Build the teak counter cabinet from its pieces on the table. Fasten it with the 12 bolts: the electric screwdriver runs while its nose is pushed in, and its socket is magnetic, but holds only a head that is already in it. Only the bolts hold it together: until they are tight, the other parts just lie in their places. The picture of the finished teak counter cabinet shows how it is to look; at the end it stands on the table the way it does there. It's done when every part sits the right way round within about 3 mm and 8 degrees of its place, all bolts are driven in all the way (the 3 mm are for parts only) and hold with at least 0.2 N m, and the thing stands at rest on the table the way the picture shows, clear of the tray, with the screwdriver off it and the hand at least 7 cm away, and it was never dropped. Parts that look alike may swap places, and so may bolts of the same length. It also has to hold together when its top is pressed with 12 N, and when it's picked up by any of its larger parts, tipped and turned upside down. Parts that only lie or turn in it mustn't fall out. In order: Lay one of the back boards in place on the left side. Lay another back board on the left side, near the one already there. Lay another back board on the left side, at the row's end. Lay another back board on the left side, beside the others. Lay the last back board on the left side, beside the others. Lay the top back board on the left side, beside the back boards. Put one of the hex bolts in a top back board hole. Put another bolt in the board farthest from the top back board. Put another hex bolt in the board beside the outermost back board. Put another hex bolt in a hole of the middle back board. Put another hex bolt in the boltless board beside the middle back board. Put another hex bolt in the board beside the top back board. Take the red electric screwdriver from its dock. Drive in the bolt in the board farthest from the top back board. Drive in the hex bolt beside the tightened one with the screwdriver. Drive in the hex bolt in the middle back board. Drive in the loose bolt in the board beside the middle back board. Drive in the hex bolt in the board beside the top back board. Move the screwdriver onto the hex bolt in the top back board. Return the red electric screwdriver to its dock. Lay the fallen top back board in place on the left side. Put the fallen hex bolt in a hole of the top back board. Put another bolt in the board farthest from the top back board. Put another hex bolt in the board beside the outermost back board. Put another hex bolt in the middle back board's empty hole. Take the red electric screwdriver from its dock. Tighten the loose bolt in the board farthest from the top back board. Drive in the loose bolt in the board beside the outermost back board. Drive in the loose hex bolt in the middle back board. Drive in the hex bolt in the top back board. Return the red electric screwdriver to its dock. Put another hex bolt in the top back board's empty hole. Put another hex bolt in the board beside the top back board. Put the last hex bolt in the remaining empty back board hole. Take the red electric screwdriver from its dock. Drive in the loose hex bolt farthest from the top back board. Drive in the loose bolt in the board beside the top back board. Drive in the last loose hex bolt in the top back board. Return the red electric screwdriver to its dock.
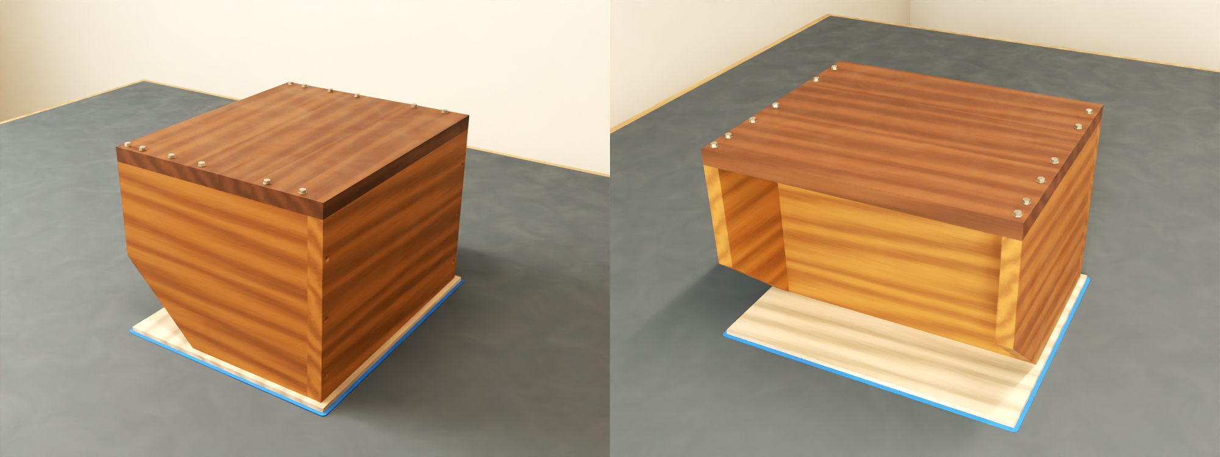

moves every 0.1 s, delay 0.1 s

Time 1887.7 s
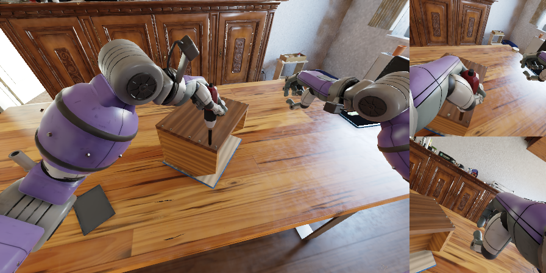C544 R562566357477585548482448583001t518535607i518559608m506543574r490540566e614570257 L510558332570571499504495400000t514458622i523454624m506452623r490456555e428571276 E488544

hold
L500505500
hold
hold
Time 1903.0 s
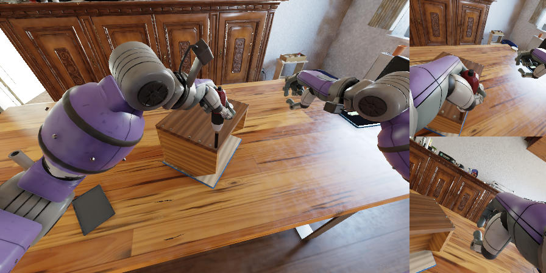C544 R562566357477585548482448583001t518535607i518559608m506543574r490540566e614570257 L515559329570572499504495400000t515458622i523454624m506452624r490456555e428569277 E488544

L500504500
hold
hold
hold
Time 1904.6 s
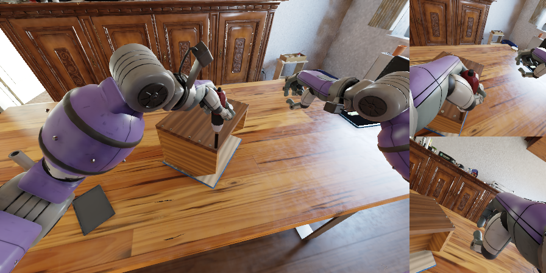C544 R562566357477585548482448583001t518535607i518559608m506543574r490540566e614570257 L515559329570572499504495400000t515458622i523454624m506452624r490456555e428569277 E488544

hold
L500504500
hold
hold
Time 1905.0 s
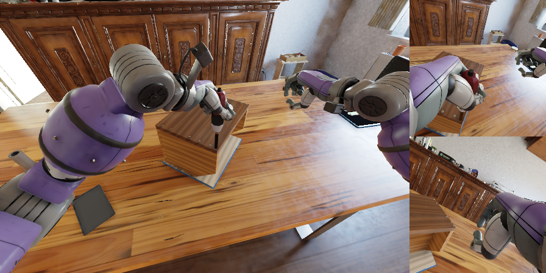C544 R562566357477585548482448583001t518535607i518559608m506543574r490540566e614570257 L515560329570572499504495400000t515458622i523454624m506452624r490456555e428569277 E488544

hold
L500504500
hold
L500504500t505473487
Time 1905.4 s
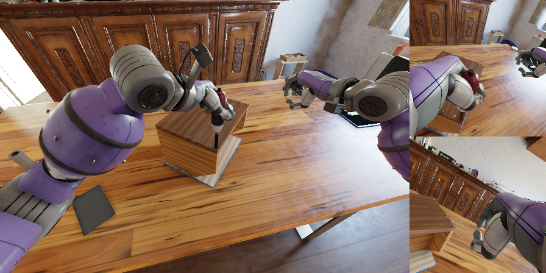C544 R562566357477585548482448583001t518535607i518559608m506543574r490540566e614570257 L515560329570572499504495400000t515458622i523454624m506452624r490456555e428569277 E488544

hold
L500504500
hold
L500504500
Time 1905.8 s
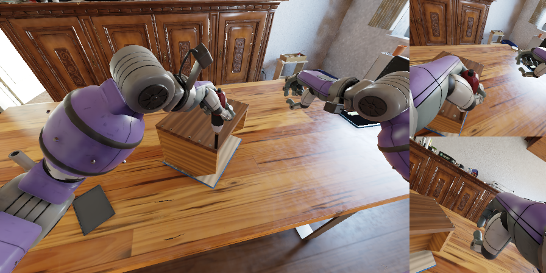C544 R562566357477585548482448583001t518535607i518559608m506543574r490540566e614570257 L515560329570572499504495400000t515458622i523454624m506452624r490456555e428570276 E488544

L500505500
hold
hold
hold
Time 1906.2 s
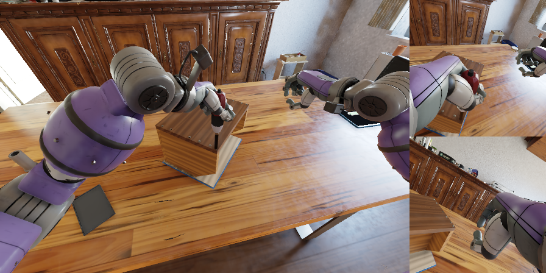C544 R562566357477585548482448583001t518535607i518559608m506543574r490540566e614570257 L515560329570572499504495400000t515458622i523454624m506452624r490456555e428570276 E488544

hold
hold
hold
L500505500
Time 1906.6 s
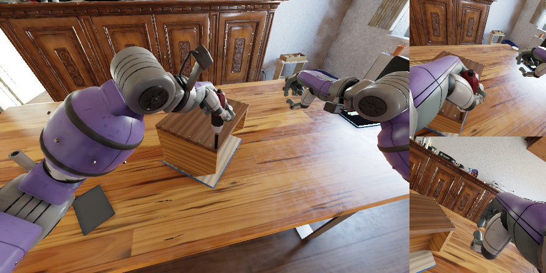C544 R562566357477585548482448583001t518535607i518559608m506543574r490540566e614570257 L515560329570572500504495400000t515458622i523454624m506453624r490456555e428570276 E488544

hold
hold
hold
hold
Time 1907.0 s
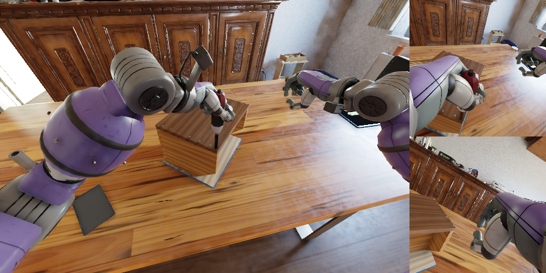C544 R562566357477585548482448583001t518535607i518559608m506543574r490540566e614570257 L515560329570572499504496400000t515458622i523454624m506452624r490456555e428570276 E488544

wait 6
L501504500
L501503500
L500500500
L500497500
L500493500
L500488500
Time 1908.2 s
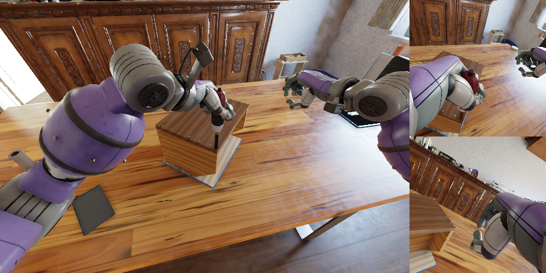C544 R562566357477585548482448584001t518535607i518559608m506543574r490540566e614570257 L515560329570572499504495400000t514458622i523454624m506452624r490456555e428569277 E488544

L500486500
L500490500
L500494500
hold
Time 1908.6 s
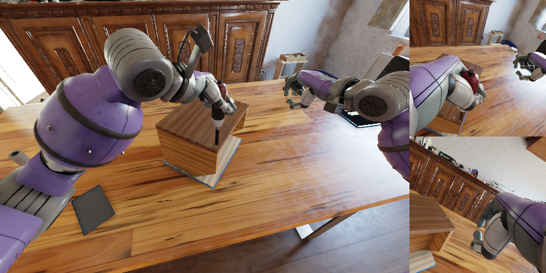C544 R562566357477585548482448583001t518535607i518559608m506543574r490540566e614570257 L515555329570571499504495400000t515458622i523454624m506452624r490456555e429567278 E488544

L500499500
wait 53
L500498500
L500496500
L499492500
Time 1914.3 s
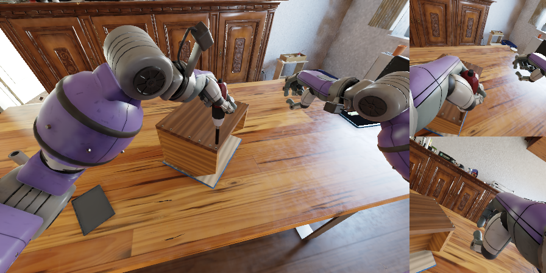C544 R562566357477585548482448584001t518535607i518559608m506543574r490540566e614570257 L515554329570571499504495400000t515458622i523454624m506452624r490456555e429566278 E488544

L498488500
L492486501
L483488503500499501500
L471493505500498500500
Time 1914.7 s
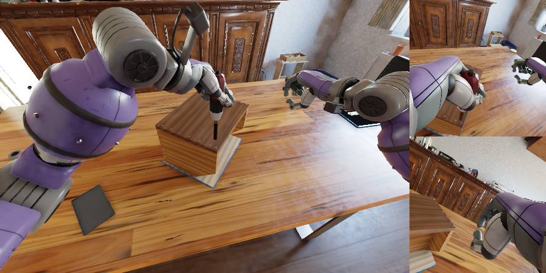C544 R562566357477585548482448584001t518535607i518559608m506543574r490540566e613570257 L512550329570571499504495400000t515458622i523454624m506452624r490456555e429564280 E488544

L463497507500497500500
L457500508500497500500e472499486
L456500508500498500500
L456500508500497501500
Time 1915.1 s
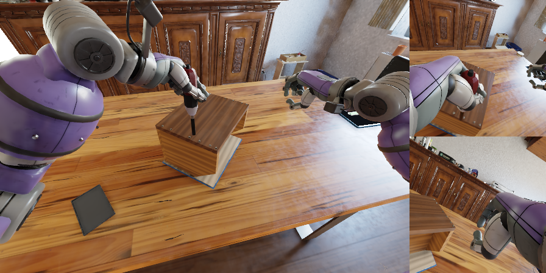C544 R562566357477585548482448583001t518535607i518559608m506543574r490540566e614570256 L496549332570571502508495400000t515458622i523454624m506452624r490456555e419563275 E488544

L456499508500497501500
L457499507500497500500
L457499507500497500500
L457500507500497501500
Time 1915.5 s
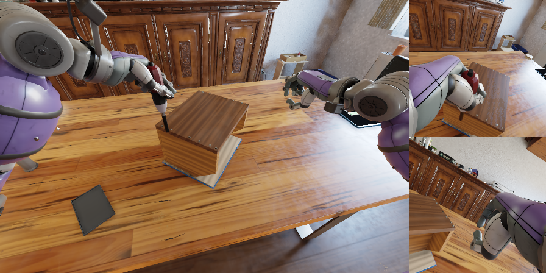C544 R562566357476585548482448583001t518535607i518559608m506543574r490540566e614570256 L477548336570571505513495401000t515458622i523454624m506452624r490456555e409563268 E488544

L460500507500497501500
L459499507500497500500
L457499508500497500500
L456500508500497500500
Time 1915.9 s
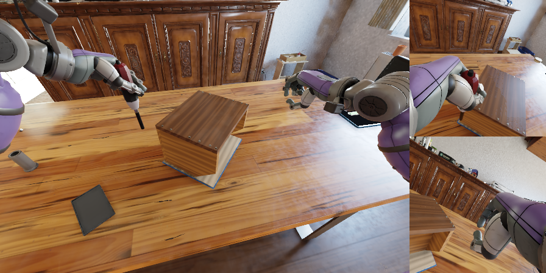C544 R562566357477585548482448583001t518535607i518559608m506543574r490540566e614570257 L459548339570571508517495402000t515458622i523454624m506452624r490456555e401563262 E488544

L457500507500497500500
L458500507500497501500
L458499508500497501500
L457499508500497500500
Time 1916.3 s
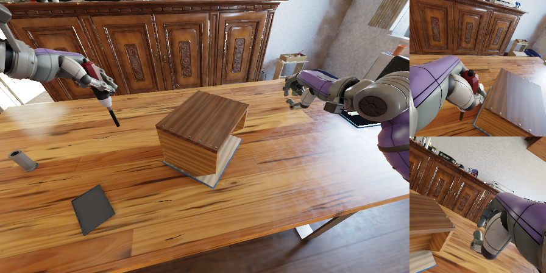C544 R562566357477585548482448583001t518535607i518559608m506543574r490540566e614570257 L440549343569572511521495402000t515458622i523454624m506452624r490456555e396561257 E488544

L456500507500497500500
L460500507500497501500
L460500507500497501500
L460500507500497501500
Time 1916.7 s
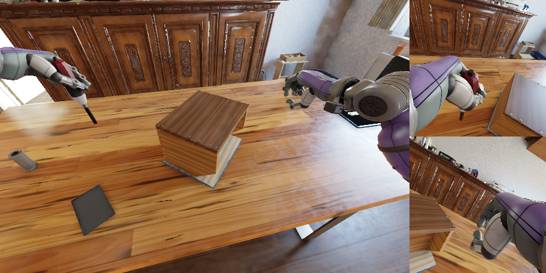C544 R562566357477585548482448584001t518535607i518559608m506543574r490540566e614570257 L421549346568571514525495403000t515458622i523454624m506452624r490456555e394558255 E488544

L462500506500497501500
L470499505
L479499504500498500500
L489499502
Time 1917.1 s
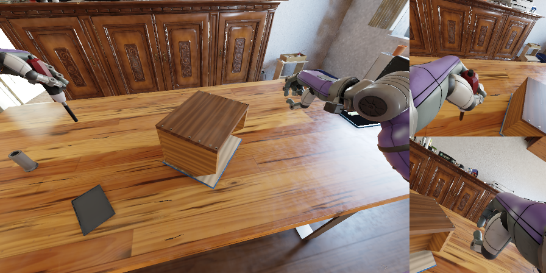C544 R562566357477585548482448584001t518535607i518559608m506543574r490540566e614570257 L406549349568572516528495404000t515458622i523454624m506452624r490456555e393554255 E488544

hold
hold
hold
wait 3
B503502502
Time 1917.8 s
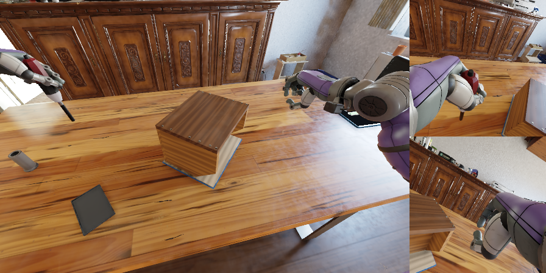C544 R562566357477585548482448584001t518535607i518559608m506543574r490540566e614570257 L404549349568572517529495405000t515458622i523454624m506452624r490456555e392553255 E488544

B510507508
B520514516
B531521524
B539527531
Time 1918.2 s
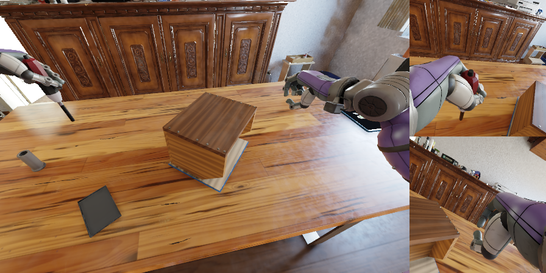C544 R562566358476585548482448583001t518535607i518559608m506543574r490540566e615570255 L404549349567572517530495405000t515458622i523454624m506452624r490456555e394553256 E488544

B544531536
B548534539
B548535539
B546534538
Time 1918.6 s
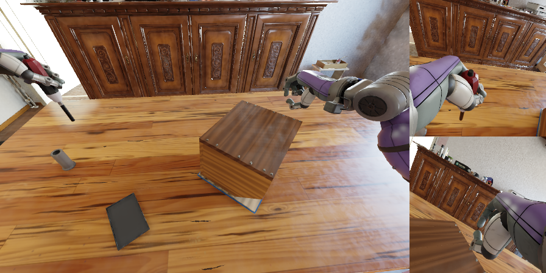C544 R562566357477585548482448584001t518535607i518559608m506543574r490540566e617570253 L404549349568572517530495405000t515458622i523454624m506452624r490456555e395553255 E488544

B542530535
B536525529
B529520523
B518513515
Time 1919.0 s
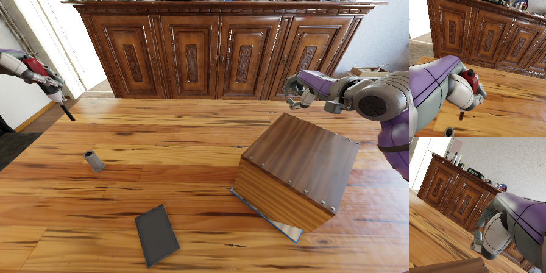C544 R562566357477585548482448584001t518535607i518559608m506543574r490540566e616570254 L404549349568571517529495405000t515458622i523454624m506452624r490456555e395553255 E488544

B507505506
hold
hold
L500499500
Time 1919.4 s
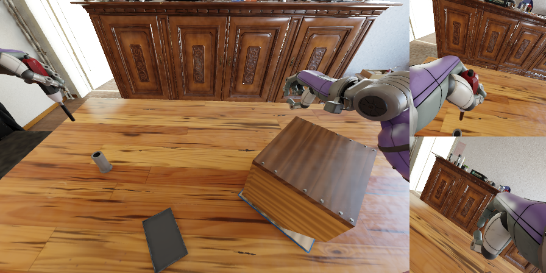C544 R562566357477585548482448584001t518535607i518559608m506543574r490540566e613570257 L404549349568571517529495405000t515458622i523454624m506452624r490456555e392553256 E488544

hold
hold
hold
hold
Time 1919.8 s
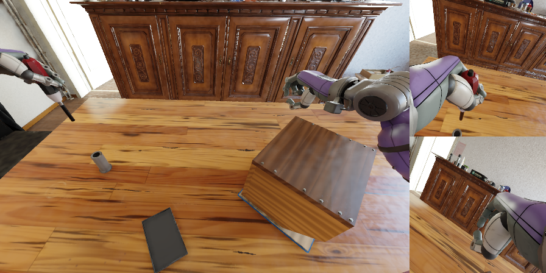C544 R562566357477585548482448584001t518535607i518559608m506543574r490540566e614570256 L404549349568572517529495405000t515458622i523454624m506452624r490456555e393553255 E488544

hold
hold
hold
hold
E511499
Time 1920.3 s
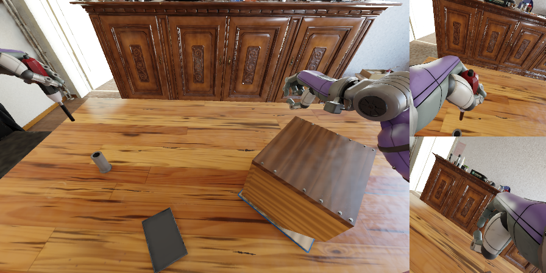C544 R562566357477585548482448584001t518535607i518559608m506543574r490540566e614570257 L404549349568572517529495405000t515458622i523454624m506452624r490456555e392553255 E488544

E537496
E571492
E602489
E619487
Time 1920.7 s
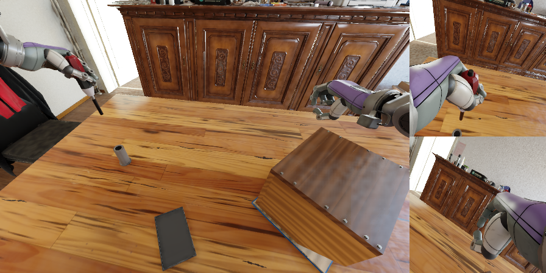C543 R585566344486585551498448585001t518535607i518559608m506543574r490540566e617571235 L428550365570572504511495401000t515458622i523454624m506452624r490456555e399554275 E498542

E621487
E604488
E574492
hold
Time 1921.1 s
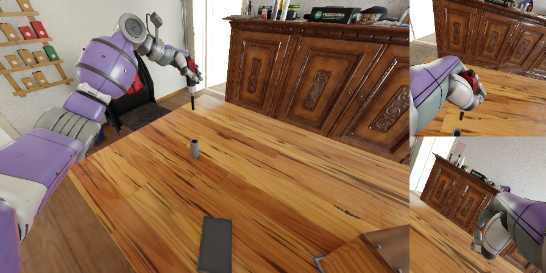C540 R630568289512585552539448576001t518535607i518559608m506543574r490540566e606572179 L502551382563572471463495407000t515458622i523454624m506452624r490456555e434555317 E527539

hold
hold
hold
hold
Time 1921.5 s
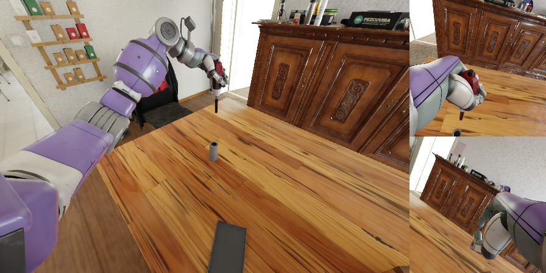C539 R635568277517585550546448572001t518535607i518559608m506543574r490540566e601572169 L517551381560572465454495411000t515458622i523454624m506452624r490456555e442555323 E532539

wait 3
L500500500
L500504500
L499511500
L499520500
L499527500
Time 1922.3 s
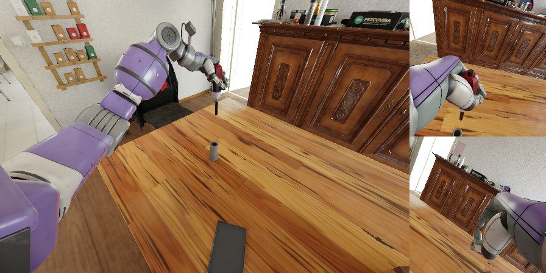C539 R635568277517585550546448572001t518535607i518559608m506543574r490540566e601572169 L517555382560572465454495411000t515458622i523454624m506452624r490456555e442557322 E532539

L499534500
L499535500
L500534500
L500531500
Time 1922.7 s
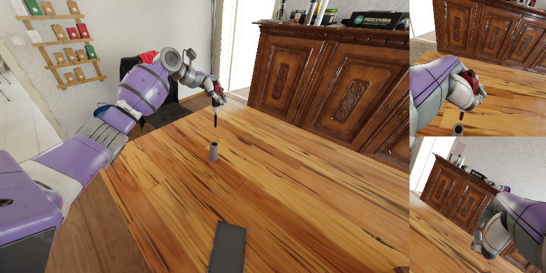C539 R635568277517585550546448572001t518535607i518559608m506543574r490540566e601572169 L516570382560572465454495411000t515458622i523454624m506452624r490456555e440564319 E532539

L500529500t505472486
L500525500
L500520500
L499512499
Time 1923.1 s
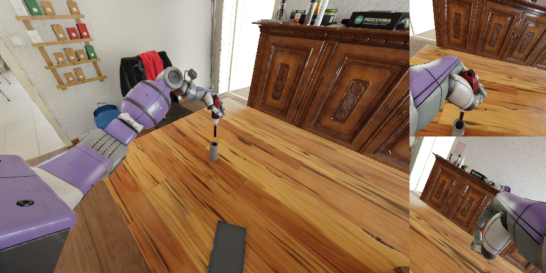C539 R635568277517585550546448572001t518535607i518559608m506543574r490540566e601572169 L516582382560571465454495411000t514458622i523454624m506452624r490456555e439569316 E532539

L499505499
hold
hold
hold
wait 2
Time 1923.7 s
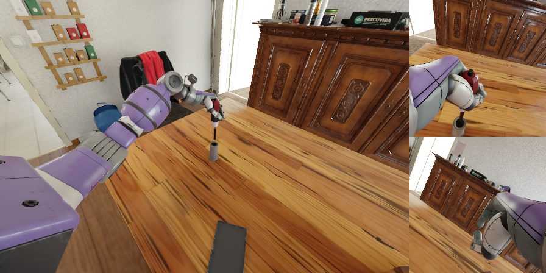C539 R635568277517585550546448572001t518535607i518559608m506543574r490540566e601572169 L516584381560571465454495411000t514458622i523454624m506452624r490456555e439571316 E532539

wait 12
L500500500
L500502500
L499506499
L499511497
L499515497501500501500
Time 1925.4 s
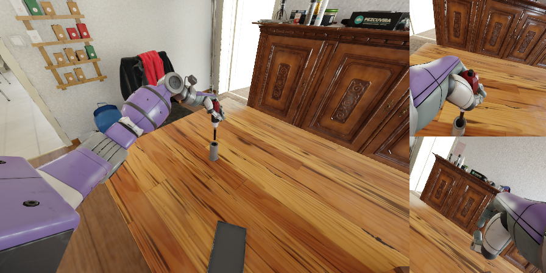C539 R635568277517585550546448572001t518535607i518559608m506543574r490540566e601572169 L516586381560572465454495411000t514458622i523454624m506452624r490456555e439571315 E532539

L499518498
L499520499
L500521499
L500521500
